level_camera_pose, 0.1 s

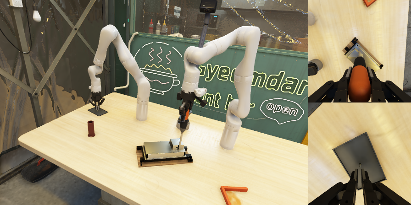R -413 675 1304, 0 100 0, 88 0 47, 8. L 196 430 802, 0 100 0, -56 0 -83, 35. Camera 1484, 3 42 91, 100 -8 0
R397669576500600500588500547008 L549607450500600500444500417035

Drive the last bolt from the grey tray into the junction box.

R397671576500600500588500547009 L549607450500600500444500417025
